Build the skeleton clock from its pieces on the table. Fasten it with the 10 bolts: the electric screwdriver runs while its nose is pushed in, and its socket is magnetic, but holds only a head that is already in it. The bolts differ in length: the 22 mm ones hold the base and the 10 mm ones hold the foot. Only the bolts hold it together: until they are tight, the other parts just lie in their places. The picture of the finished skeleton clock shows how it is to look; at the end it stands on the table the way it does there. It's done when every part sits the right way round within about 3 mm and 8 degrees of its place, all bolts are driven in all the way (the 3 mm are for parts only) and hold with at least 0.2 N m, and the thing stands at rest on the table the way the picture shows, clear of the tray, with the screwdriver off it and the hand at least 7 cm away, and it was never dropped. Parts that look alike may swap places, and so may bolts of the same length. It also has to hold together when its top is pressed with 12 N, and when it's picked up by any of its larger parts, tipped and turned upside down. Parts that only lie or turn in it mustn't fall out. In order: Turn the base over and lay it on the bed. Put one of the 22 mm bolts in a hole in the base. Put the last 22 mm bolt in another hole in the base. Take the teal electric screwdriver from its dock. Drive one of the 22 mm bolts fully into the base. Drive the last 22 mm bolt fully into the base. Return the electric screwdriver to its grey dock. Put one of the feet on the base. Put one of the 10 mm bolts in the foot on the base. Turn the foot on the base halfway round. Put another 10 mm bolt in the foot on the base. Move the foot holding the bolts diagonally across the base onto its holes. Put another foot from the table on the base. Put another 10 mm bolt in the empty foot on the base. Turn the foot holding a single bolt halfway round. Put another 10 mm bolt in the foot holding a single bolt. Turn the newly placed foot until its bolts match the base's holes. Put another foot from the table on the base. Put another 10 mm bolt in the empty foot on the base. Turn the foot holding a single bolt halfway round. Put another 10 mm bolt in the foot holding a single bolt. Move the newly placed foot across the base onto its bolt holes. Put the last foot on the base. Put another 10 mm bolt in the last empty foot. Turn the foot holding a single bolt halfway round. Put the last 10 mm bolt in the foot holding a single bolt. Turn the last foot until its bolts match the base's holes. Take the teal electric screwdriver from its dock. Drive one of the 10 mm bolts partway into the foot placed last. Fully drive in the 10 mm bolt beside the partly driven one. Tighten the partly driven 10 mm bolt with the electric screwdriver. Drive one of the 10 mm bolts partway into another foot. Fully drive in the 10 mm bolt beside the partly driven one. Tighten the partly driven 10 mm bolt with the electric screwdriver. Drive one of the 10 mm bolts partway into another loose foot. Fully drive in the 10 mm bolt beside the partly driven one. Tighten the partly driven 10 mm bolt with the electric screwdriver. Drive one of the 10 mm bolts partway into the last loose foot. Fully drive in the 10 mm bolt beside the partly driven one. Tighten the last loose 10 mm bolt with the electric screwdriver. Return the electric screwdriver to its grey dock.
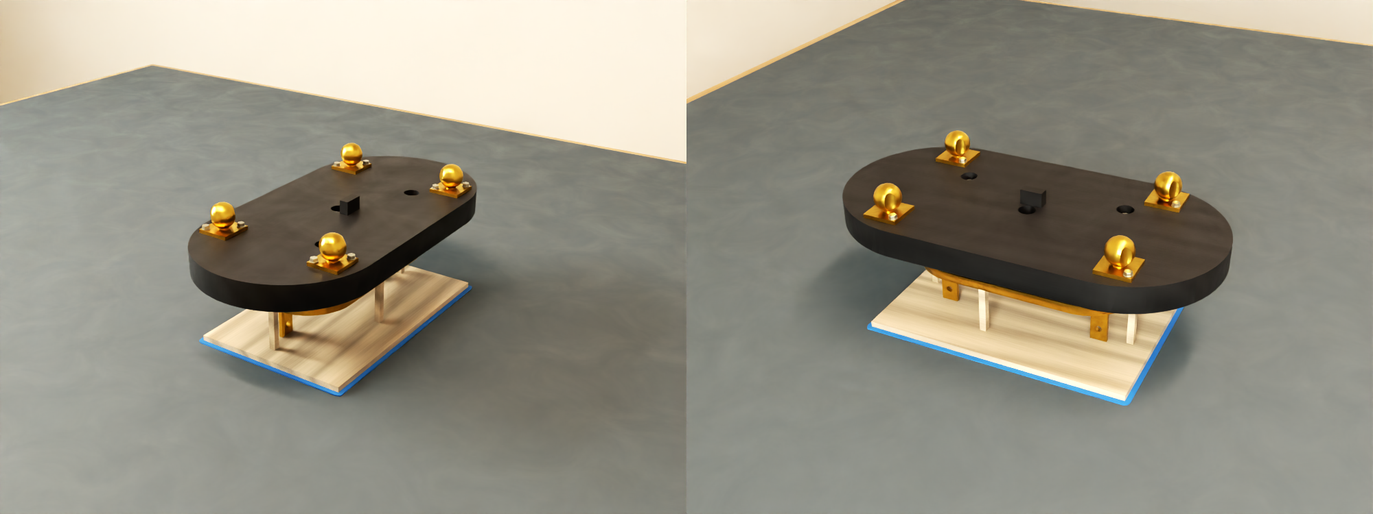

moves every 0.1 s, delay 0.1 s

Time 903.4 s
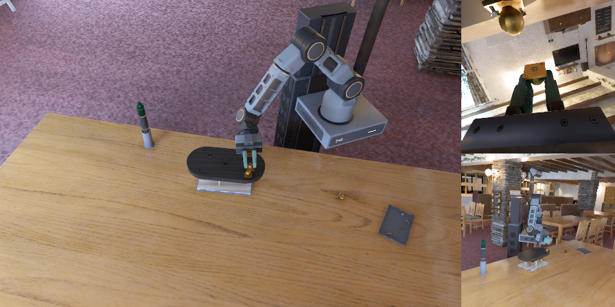C546 R516721448500527404600492498020e568643517

R453505530491517504500
R456507533492517504500
R457507536492516504500
R459507538492516505500
R461506539493516505500
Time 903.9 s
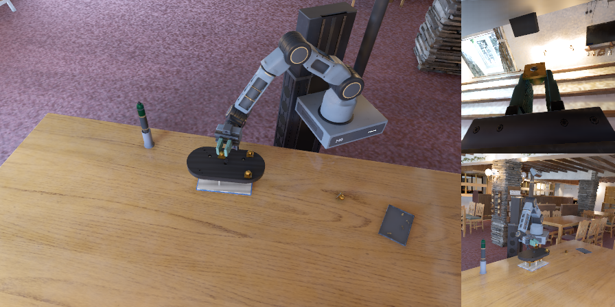C546 R491724467468510406595497468020e559651524

R465507538494516505500
R471509535495514505500
R482514524496509504500
R491518512498505502500
R497515504
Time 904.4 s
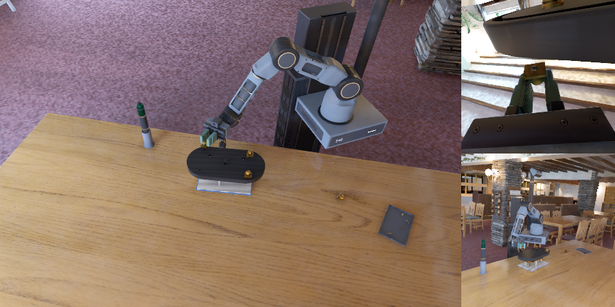C546 R476730485447497416584501446020e551660532

R500510501
R501505500
hold
hold
hold
hold
